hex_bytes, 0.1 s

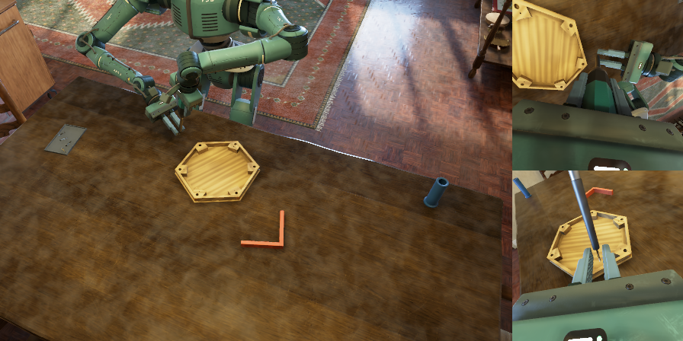R -271 978 1008, 61 42 -67, -74 0 -68, 17. L -228 838 963, -23 94 26, -57 -35 74, 34. Base. Camera 1111, 0 77 64, 100 0 0

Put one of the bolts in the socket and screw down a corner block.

7F68007D6800800800D94800800800800800800FFF800800800
